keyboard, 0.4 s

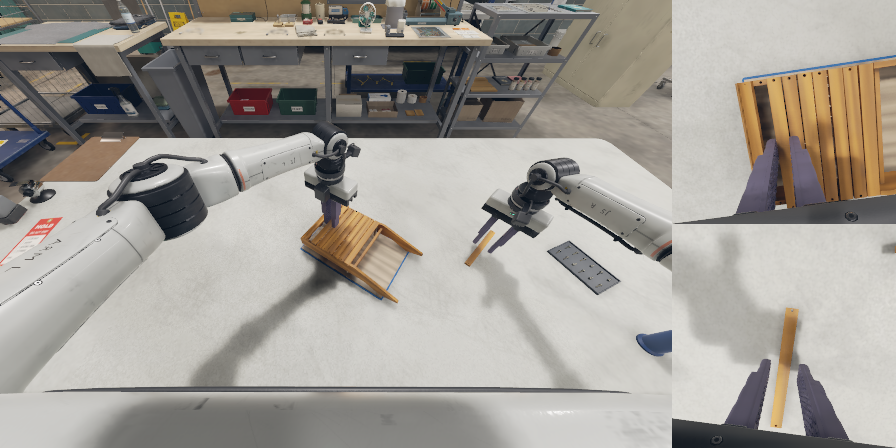R 439 556 361, 0 100 0, -67 0 74, 34. L -13 513 413, 0 100 0, 82 0 -57, 16. Base. Head 0 52. Camera 591, 0 79 62, 100 0 0

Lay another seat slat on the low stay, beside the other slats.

L> f2 x4
